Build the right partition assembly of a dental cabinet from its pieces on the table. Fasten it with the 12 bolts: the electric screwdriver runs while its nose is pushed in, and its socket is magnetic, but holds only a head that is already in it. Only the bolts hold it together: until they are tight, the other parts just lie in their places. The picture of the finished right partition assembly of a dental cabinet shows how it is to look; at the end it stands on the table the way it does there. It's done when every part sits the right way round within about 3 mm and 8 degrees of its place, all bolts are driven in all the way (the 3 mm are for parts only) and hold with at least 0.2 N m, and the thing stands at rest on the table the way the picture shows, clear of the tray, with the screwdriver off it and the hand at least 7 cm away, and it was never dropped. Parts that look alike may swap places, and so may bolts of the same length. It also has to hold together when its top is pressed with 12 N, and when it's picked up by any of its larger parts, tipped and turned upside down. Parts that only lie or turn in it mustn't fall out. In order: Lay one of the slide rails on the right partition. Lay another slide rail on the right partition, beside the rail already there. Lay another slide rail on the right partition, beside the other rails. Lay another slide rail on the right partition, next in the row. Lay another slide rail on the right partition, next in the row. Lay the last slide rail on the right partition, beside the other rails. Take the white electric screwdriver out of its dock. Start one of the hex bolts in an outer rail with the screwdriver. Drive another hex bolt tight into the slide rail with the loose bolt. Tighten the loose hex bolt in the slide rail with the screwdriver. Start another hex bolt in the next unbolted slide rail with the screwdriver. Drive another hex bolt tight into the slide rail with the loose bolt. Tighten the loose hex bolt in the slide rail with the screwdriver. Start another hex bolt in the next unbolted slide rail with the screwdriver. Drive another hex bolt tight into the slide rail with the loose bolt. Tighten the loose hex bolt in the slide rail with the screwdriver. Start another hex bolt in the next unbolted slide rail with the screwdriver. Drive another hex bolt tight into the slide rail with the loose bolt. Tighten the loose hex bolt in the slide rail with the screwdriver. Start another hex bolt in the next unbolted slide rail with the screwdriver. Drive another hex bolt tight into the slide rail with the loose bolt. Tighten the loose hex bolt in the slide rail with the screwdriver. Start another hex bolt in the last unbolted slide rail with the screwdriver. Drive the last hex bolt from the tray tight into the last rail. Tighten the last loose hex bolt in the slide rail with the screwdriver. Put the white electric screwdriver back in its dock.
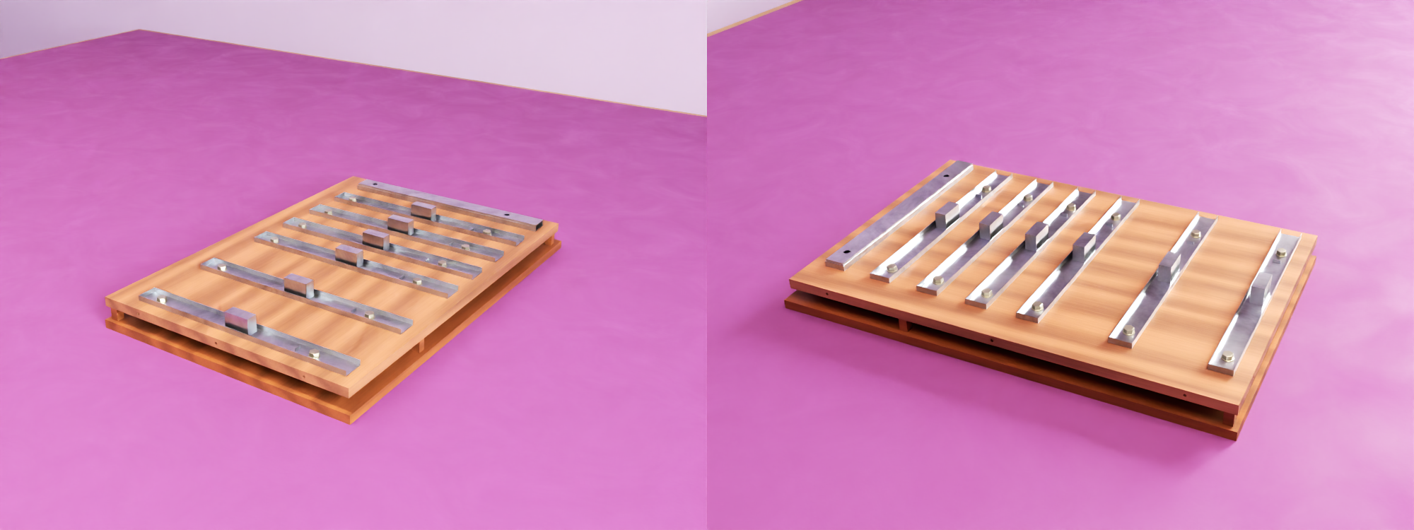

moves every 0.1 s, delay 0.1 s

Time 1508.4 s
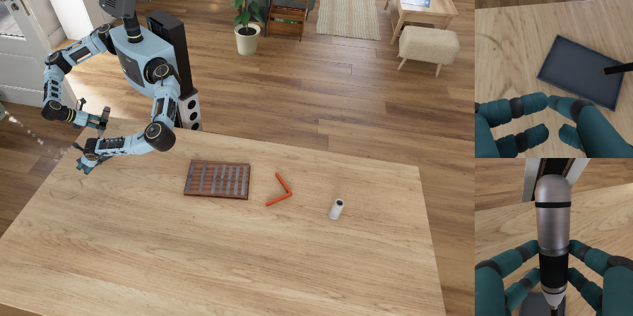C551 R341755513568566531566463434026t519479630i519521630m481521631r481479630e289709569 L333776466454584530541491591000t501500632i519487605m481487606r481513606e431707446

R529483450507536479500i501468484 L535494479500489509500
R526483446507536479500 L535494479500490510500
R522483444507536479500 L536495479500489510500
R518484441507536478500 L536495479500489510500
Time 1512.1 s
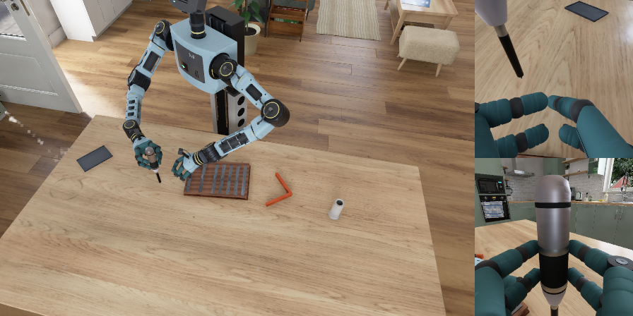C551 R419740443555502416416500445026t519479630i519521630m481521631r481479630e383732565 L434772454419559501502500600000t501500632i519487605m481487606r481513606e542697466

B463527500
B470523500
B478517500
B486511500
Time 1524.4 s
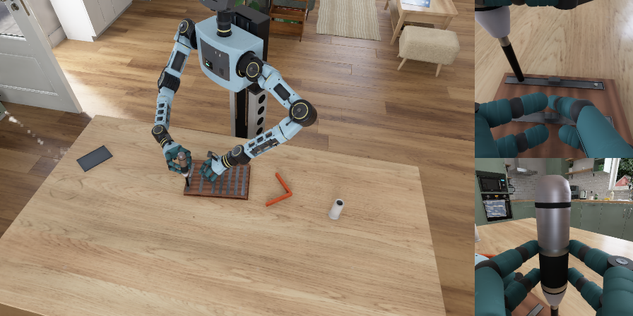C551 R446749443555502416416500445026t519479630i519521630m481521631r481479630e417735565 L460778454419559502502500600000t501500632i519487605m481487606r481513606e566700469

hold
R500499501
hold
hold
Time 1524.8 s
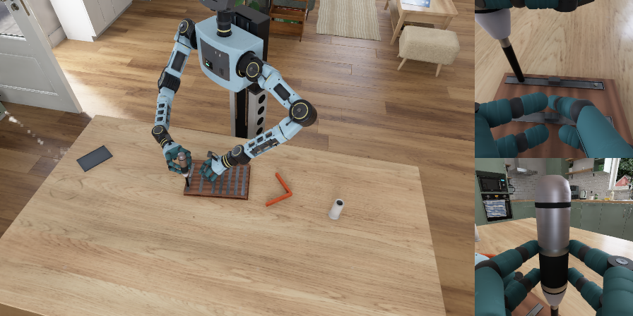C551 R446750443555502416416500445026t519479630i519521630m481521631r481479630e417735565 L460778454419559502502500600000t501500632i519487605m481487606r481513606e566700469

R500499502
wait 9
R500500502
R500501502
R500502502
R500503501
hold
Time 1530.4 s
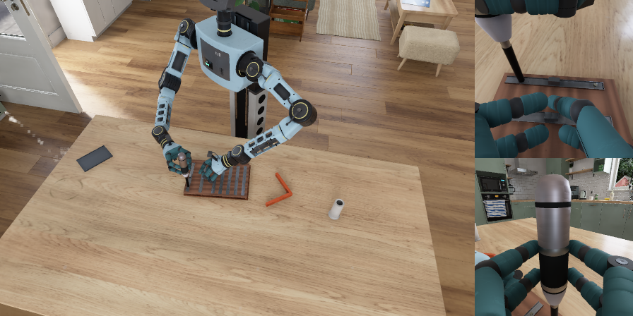C551 R446750443555501416416500445026t519479630i519521630m481521631r481479630e418735564 L460778454419559502502500600000t501500632i519487605m481487606r481513606e566700469

R500502501
R500503501
hold
hold
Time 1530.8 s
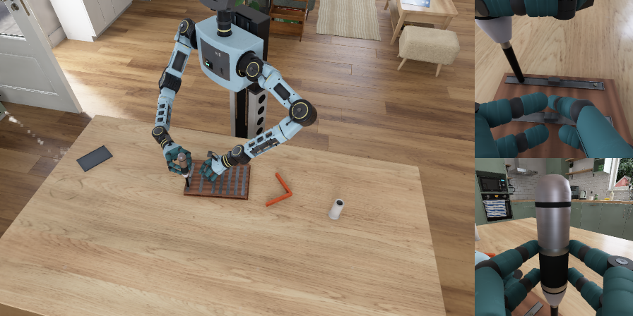C551 R446751443555501416416500445026t519479630i519521630m481521631r481479630e418735564 L460778454419559502502500600000t501500632i519487605m481487606r481513606e566700469

hold
R500503502
hold
hold
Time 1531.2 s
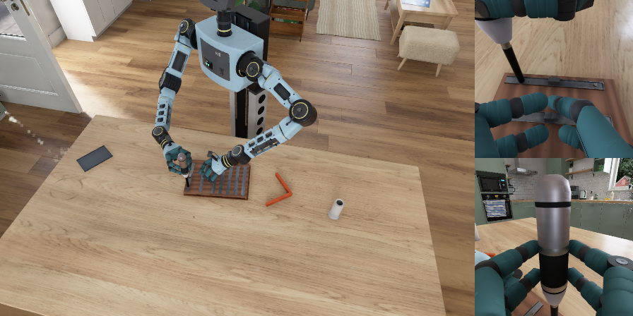C551 R446751443555501416416500445026t519479630i519521630m481521631r481479630e418735564 L460778454419559502502500600000t501500632i519487605m481487606r481513606e566700469

Rm501467483
hold
R500503501
hold
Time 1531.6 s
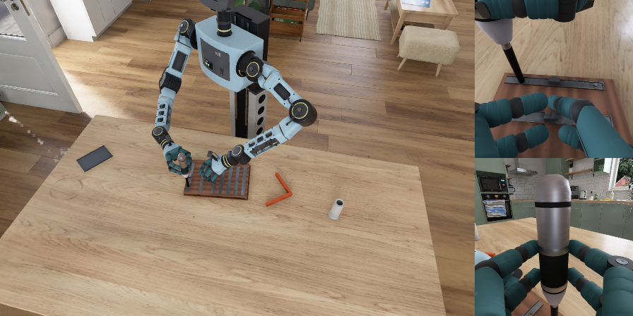C551 R446751443555501416416500445026t519479630i519521630m481521631r481479630e418735564 L460778454419559502502500600000t501500632i519487605m481487606r481513606e566700469

hold
hold
R500503502
hold
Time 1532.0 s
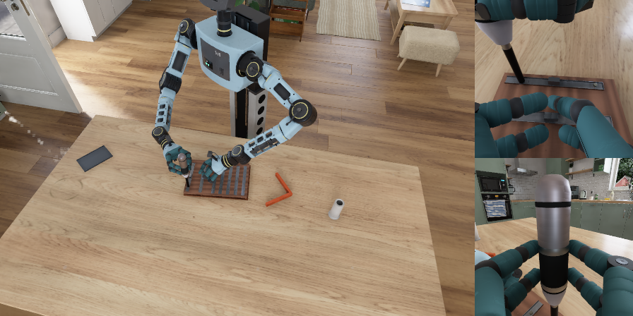C551 R446751443555501416416500445026t519479630i519521631m481521631r481479630e419735564 L460778454419559502502500600000t501500632i519487605m481487606r481513606e566700469

Rt500517494
Ri501467484r501530485
R499503501i501467484m501466482r501530485
Ri501467484m501466482r501530485
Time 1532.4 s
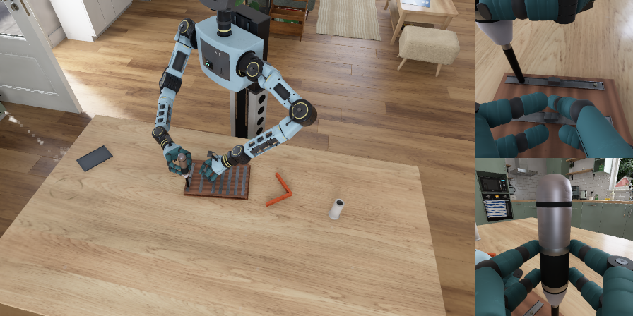C551 R446751443555501417416500445026t519480630i519522631m481522631r481480630e419735564 L460778454419559502502500600000t501500632i519487605m481487606r481513606e566700469

Ri501468484m501466482r501530485
Ri501468484r501530485
Ri501468484
R500503502m501467483r501531485
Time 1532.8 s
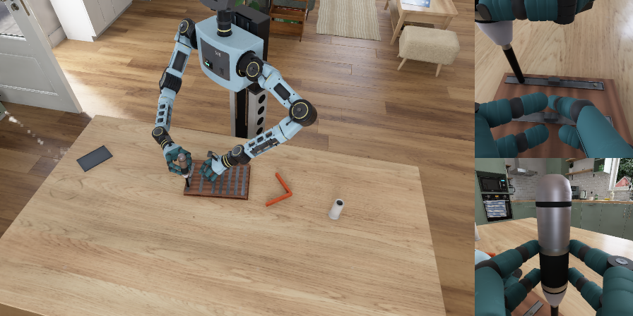C551 R446751443555501416416500445026t519479630i519521631m481521631r481479630e419735564 L460778454419559502502500600000t501500632i519487605m481487606r481513606e566700469

Rm501467483r501531485
Rm501467483r501531485e534515499
Rm501467483r501531485
Rm501467483r501531485
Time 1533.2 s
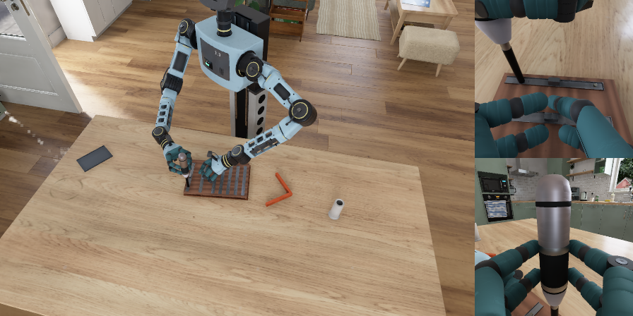C551 R446751443556500417417499444026t519479630i519521631m481521631r481479630e421736564 L460778454419559502502500600000t501500632i519487605m481487606r481513606e566700469

Rt499518493i501468484m501467483r501531485
Ri501468484m501467483r501531485
Ri501467484m501466482r501530486e496499500
Ri501468484m501466482r501530485
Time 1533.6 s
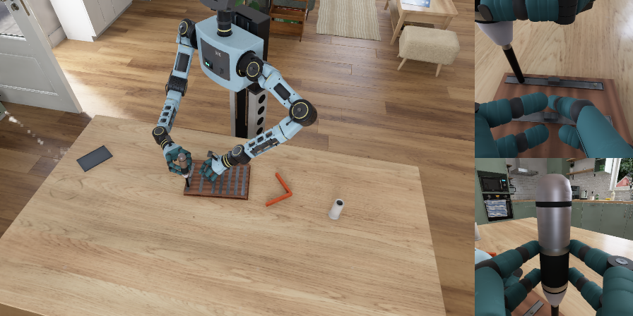C551 R446752444555501417417500445026t518479630i519522631m481522631r481480630e427739564 L460778454419559502502500600000t501500632i519487605m481487606r481513606e566700469

R500501501i501468484m501466482r501530485e490497501
R500499502t500518494i501468484m501466482r501530485
R500498505497500501500i501468484m501466482r501530485
R501498510493500501500i501468484r501530485
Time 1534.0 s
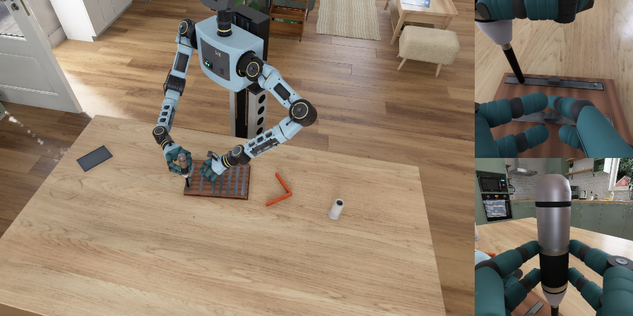C551 R446751443555501416416500445026t518479630i519521631m481521631r481479630e424738564 L460778454419559502502500600000t501500632i519487605m481487606r481513606e566700469

R502500516489500502500
R503501520486500503500m501467483r501531485
R503503522484500504500r501531485
R504504522482500504500i501469485m501467483r501531485
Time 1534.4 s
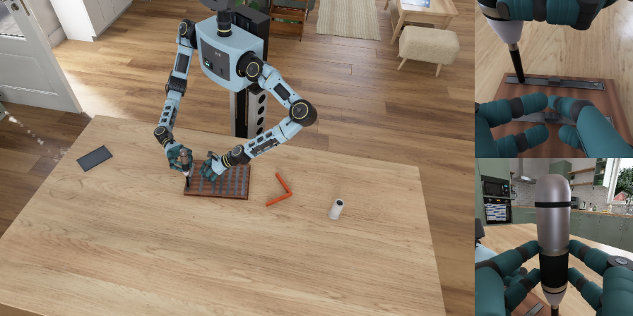C551 R446751448555492417416491446026t518479630i519521631m481521631r481479630e426742568 L460778454419559502502500600000t501500632i519487605m481487606r481513606e566700469

R504506522482500503500i501469485m501467483r501531485e511510509
R504507521482500503500i501469485
R503506520484500503500e504505505
R503504517487500502500t500519493
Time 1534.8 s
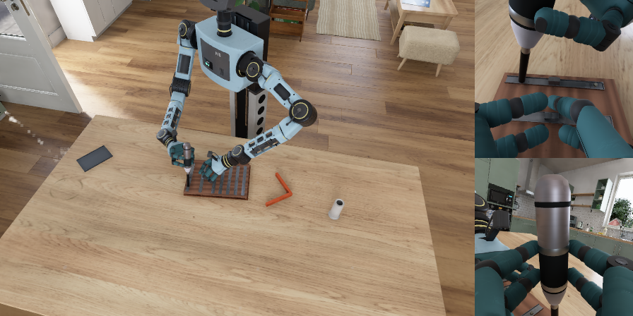C551 R448752455556478420417477449026t518479630i519521631m481521631r481479630e430746571 L460778454419559502502500600000t501500632i519487605m481487606r481513606e566700469

R502498513491500502500
R502491510
R502484508
R502481508
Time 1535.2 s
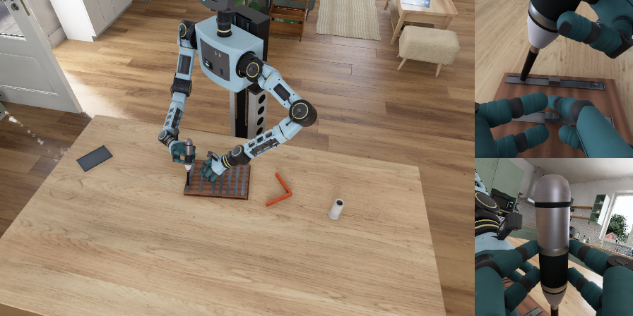C551 R449752459556471422418471452026t518479630i519521631m481521631r481479630e431748574 L460778454419559502502500600000t501500632i519487605m481487606r481513606e566700469

R501485506
R501491504
hold
hold
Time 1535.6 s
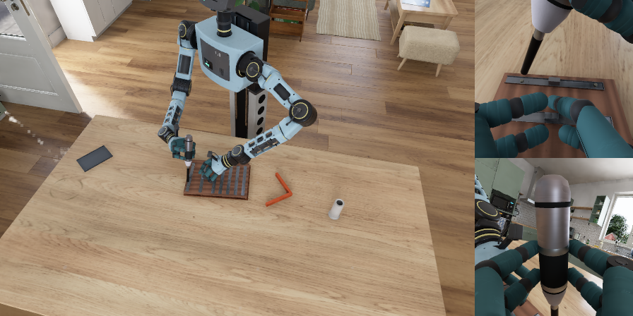C551 R449748461556471422418470452026t518479630i519521631m481521631r481479630e430750577 L460778454419559502502500600000t501500632i519487605m481487606r481513606e566700469

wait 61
Rr500530486
hold
hold
hold
hold
hold
hold
R500497502 L500498501
R499493502502498500500e491497500 L500494501
R498490504504495500500 L500490502
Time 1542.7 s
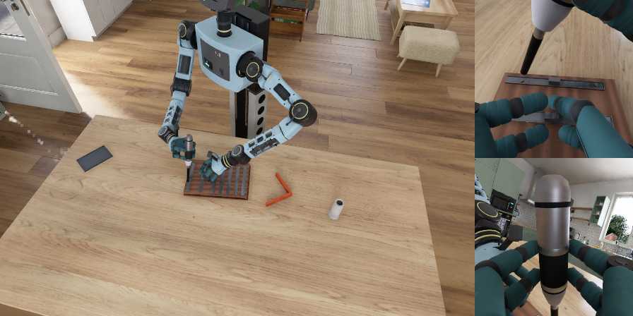C551 R449748461556471422418471451026t518479630i519521631m481521631r481479630e430750577 L460778454419559502502500600000t501500632i519487605m481487606r481513606e566700469

R496487507508490500500 L501488506500502499500
R495486513513484501500 L503490513500506499500
R495485521517480501500 L505492525500511500500
R496485528519477501500 L508494537500515500500
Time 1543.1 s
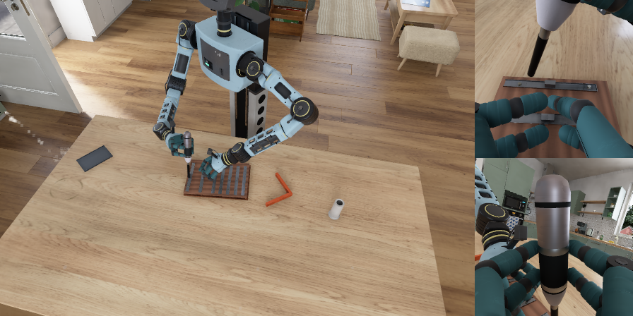C551 R448744463566479428425476439026t518479630i519521631m481521631r481479630e423748578 L461774456420560505506500600000t501500632i519487605m481487606r481513606e567698470

R498488531521475501500 L510495548500517500500
R499490528521475502500m499467483 L511496552500518500500
R500493519518478502500m499467483r499531486 L510497546500518500500
R500495511514483501500m499467483r499531486 L508498536500516500500
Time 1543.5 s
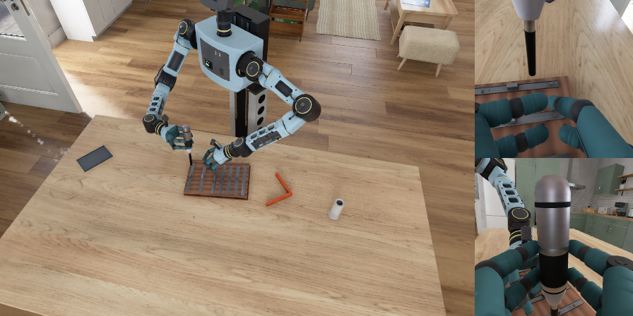C551 R448741472583495445445492417026t518479630i519521631m481521631r481479630e410742578 L464773472422560519524500597000t501500632i519487605m481487606r481513606e569695471

Rm499467483 L505499522
R500497503504495500500i499469484m499467483r499531485
Ri499469484m499467483r499531485 L501499505
Ri499469484m499467483r499531485 L500499502500501500500
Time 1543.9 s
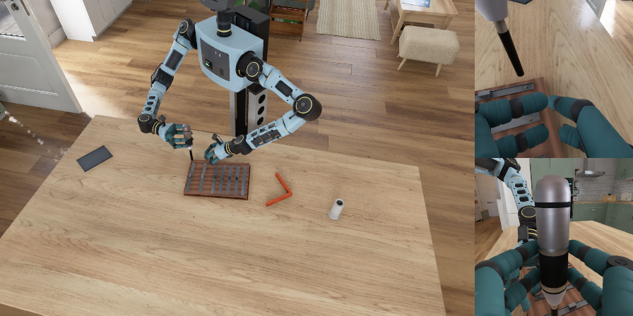C551 R448740473589501455455501411026t518479630i519521630m481521631r481479630e407736574 L465773479425560528535500594000t501500632i519487605m481487606r481513606e570695471

Ri499469485m499467483
Ri499469485m499467483 L500499501
Ri499469485m499467483
Ri499469485m499467483
Ri499469485m499467483
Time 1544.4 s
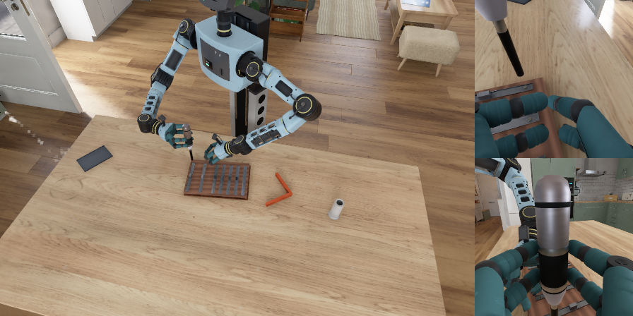C551 R448740473589501455455501411026t518479630i519521630m481521631r481479630e407736574 L465773479425560528535500594000t501500632i519487605m481487606r481513606e570695471

Ri499469485m499467483
Ri499469485m499467483
Ri499469485m499467483
Ri499469485m499467483r499531486
Ri499469485m499467483r499531486
Ri499469485m499467483r499531486
Ri499469485m499467483r499531485
Ri499469485m499467483r499531485
Ri499469485m499467483r499531485
Ri499469485m499467483r499531485
Ri499469485m499467483r499531485
Ri499469485m499467483r499531485
Ri499469485m499467483r499531485
Ri499469485m499467483r499531485
Ri499469485m499467483r499531485
Ri499469485m499467483r499531485
Ri499469485m499467483r499531485
Ri499469485m499467483r499531485
Ri499469485m499467483r499531485
Ri499469485m499467483r499531485
Ri499469485m499467483r499531485
Ri499469485m499467483r499531485
Ri499469485m499467483r499531485
Ri499469485m499467483r499531485
Ri499469485m499467483r499531485
Ri499469485m499467483r499531485
Ri499469485m499467483r499531485
Ri499469485m499467483r499531485
Ri499469485m499467483r499531485
Ri499469485m499467483r499531485
Ri499469485m499467483r499531485
Ri499469485m499467483r499531485
Ri499469485m499467483r499531485
Ri499469485m499467483r499531485
Ri499469485m499467483r499531485
Ri499469485m499467483r499531485
Ri499469485m499467483r499531485
Ri499469485m499467483r499531485
Ri499469485m499467483r499531485
Ri499469485m499467483r499531485
Ri499469485m499467483r499531485
Ri499469485m499467483r499531485
Rt501519493i499469485m499467483r499531485
Ri499469485m499467483r499531485
Ri499469485m499467483r499531485
Rt500519493i499469485m499468483r499531485
Ri499469485m499468483r499531485
R507502501i499469485m499468483r499531485e500499498 L501501501
R515505500i499469485m499468483r499531485 L503502501
R518508499i499469485m499468483r499531485 L505505501
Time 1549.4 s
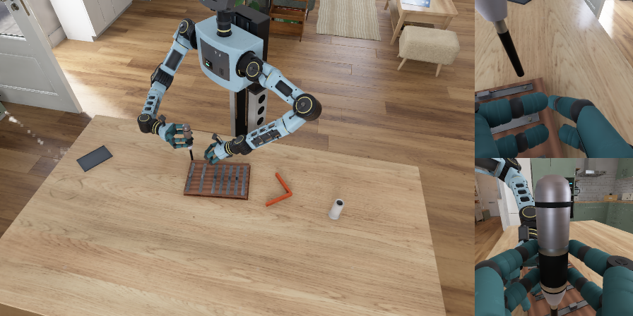C551 R448740473589501455455501411026t519479630i519521630m481521631r481479630e407736574 L465773479425560528535500594000t501500632i519487605m481487606r481513606e570695471

R516509500i499469485m499468483r499531485 L507506501
R510510500i499469485m499468483r499531485 L508508500
R505509501i499469485m499468483r499531485 L508508500
R502507501i499469485m499468483r499531485 L508508500
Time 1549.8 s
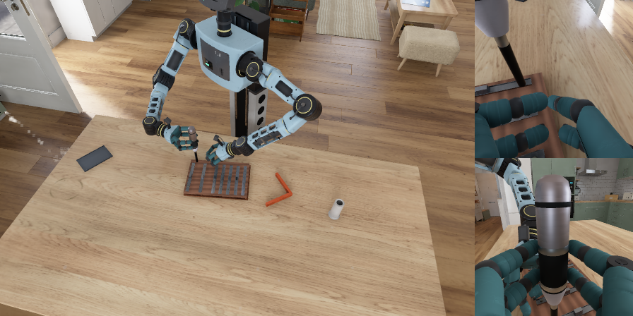C551 R454744473589501455455501411026t519479630i519521630m481521631r481479630e409737573 L467775479425560528535500594000t501500632i519487605m481487606r481513606e570695471

R500504502i499469485m499468483r499531485 L509507500
R500503502i499469485m499468483r499531485 L508507501
R500502502i499469485m499468483r499531485 L507505501
Ri499469485m499468483r499531485 L504504501
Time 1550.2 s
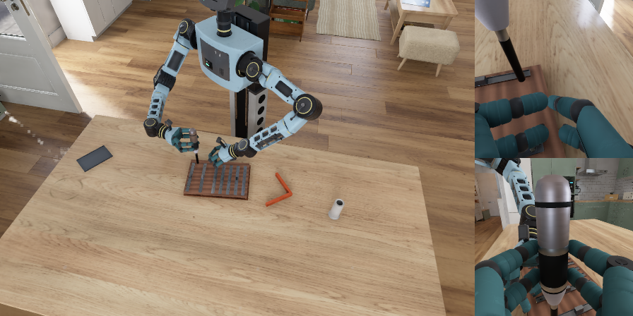C551 R454746473589501455455501411026t519479630i519521630m481521631r481479630e410738573 L470778478425560528535500594000t501500632i519487605m481487606r481513606e570695472

Ri499469485m499468483r499531485
Ri499469485m499468484r499531485
Ri499469485m499468484r499531485
Ri499469485m499468484r499531485
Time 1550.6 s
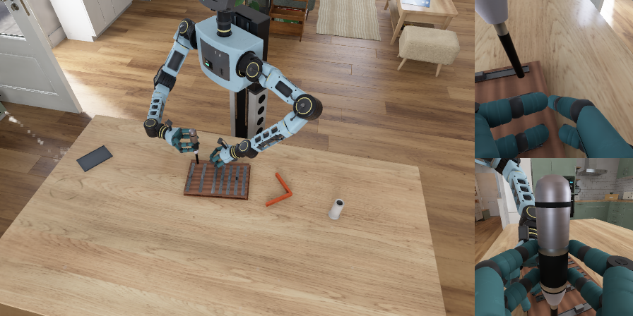C551 R454746473589501455455501411026t519479630i519521630m481521631r481479630e410738573 L471779478425560528535500594000t501500632i519487605m481487606r481513606e570695472

Ri499469485m499468483r499531485
Ri499469485m499468484r499531485
Ri499469485m499468484r499531485
Ri499469485m499468484r499531485
Ri499469485m499468484r499531485
Ri499469485m499468484r499531485
R500500502i499469485m499468484r499531485
Ri499469485m499468484r499531485
R500501502i499469485m499468484r499531485
Ri499469485m499468484r499531485
R500501501i499469485m499468484r499531485
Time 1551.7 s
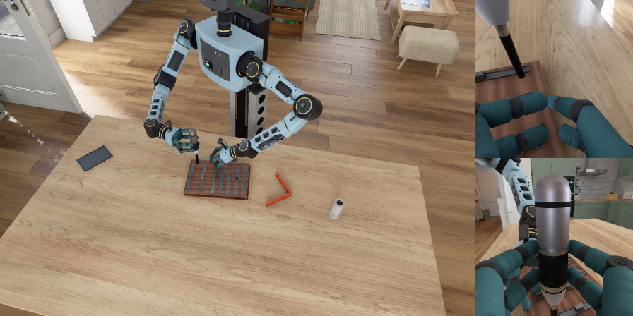C551 R454747473589501455455501411026t519479630i519521630m481521631r481479630e410738573 L471779478425560528535500594000t501500632i519487605m481487606r481513606e570695472

Ri499469485m499468484r499531485
R500501501i499469485m499468484r499531485
R499501501i499469485m499468484r499531485
R499501501i499469485m499468484r499531485
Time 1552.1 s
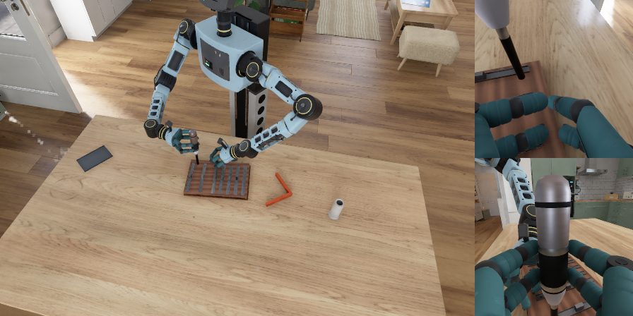C551 R454748472589501455455501411026t519479630i519521630m481521631r481479630e410738573 L471779478425560528535500594000t501500632i519487605m481487606r481513606e570695472

R499501501i499469485m499468484r499531485
R500501502i499469485m499468484r499531485
Ri499469485m499468484r499531485
R500500502i499469485m499468484r499531485
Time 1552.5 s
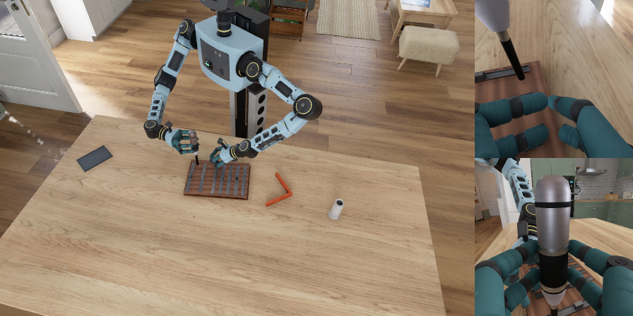C551 R454749472589501455455501411026t519479630i519521630m481521631r481479630e411738572 L471779478425560528535500594000t501500632i519487605m481487606r481513606e570695472

Ri499469485m499468484r499531485
Ri499469485m499468484r499531485
Ri499469485m499468484r499531485
Ri499469485m499468484r499531485
Ri499469485m499468484r499531485
Ri499469485m499468484r499531485
Ri499469485m499468484r499531485
Ri499469485m499468484r499531485
Ri499469485m499468484r499531485
Ri499469485m499468484r499531485
Ri499469485m499468484r499531485
Ri499469485m499468484r499531485
R500500502i499469485m499468484r499531485
R500501501i499469485m499468484r499531485
R501502501i499469485m499468484r499531485
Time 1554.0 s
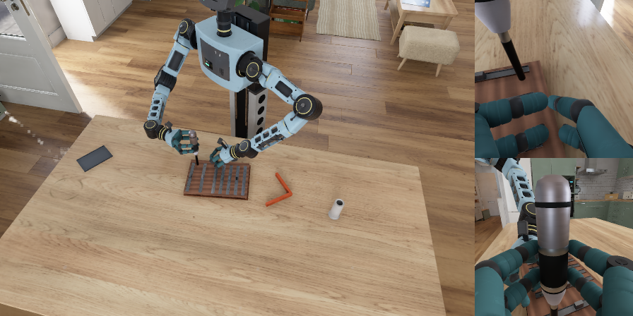C551 R453749472589501455455501411026t519479630i519521630m481521631r481479630e411738573 L471779478425560528535500594000t501500632i519487605m481487606r481513606e570695472

R501502501i499469485m499468484r499531485
Ri499469485m499468484r499531485
R500501502i499469485m499468484r499531485
R500501502i499469485m499468484r499531485
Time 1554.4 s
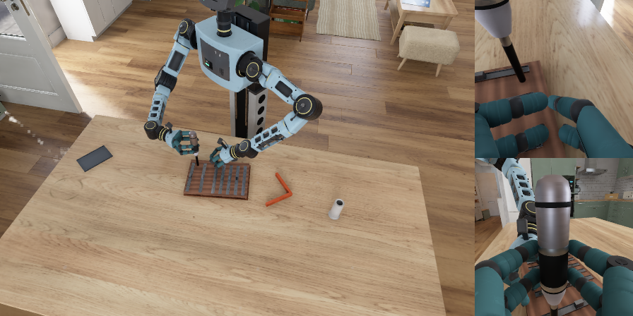C551 R454750472589501455455501411026t519479630i519521630m481521631r481479630e411738572 L471779478425560528535500594000t501500632i519487605m481487606r481513606e570695472

R500502502i499469485m499468484r499531485
Ri499469485m499468484r499531485
R500501502i499469485m499468484r499531485
R500502502i499469485m499468484r499531485
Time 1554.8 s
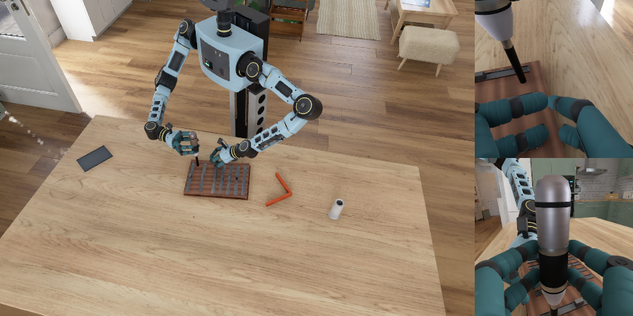C551 R454751472589501455455501411026t519479630i519521630m481521631r481479630e412738572 L471779478425560528535500594000t501500632i519487605m481487606r481513606e570695472

Ri499469485m499468484r499531485
R500503501i499469485m499468484r499531485
Ri499469485m499468484r499531485
R500503501i499469485m499468484r499531485 L501499501
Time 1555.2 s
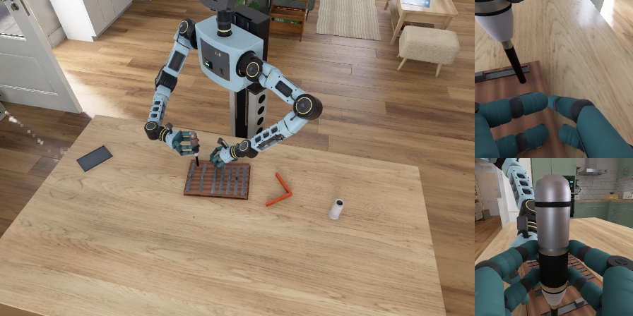C551 R454751473589501455455501411026t519479630i519521630m481521631r481479630e412739572 L471779478425560528535500594000t501500632i519487605m481487606r481513606e570695472

Ri499469485m499468484r499531485
Ri499469485m499468484r499531485
R499503501i499469485m499468484r499531485
Ri499469485m499468484r499531485
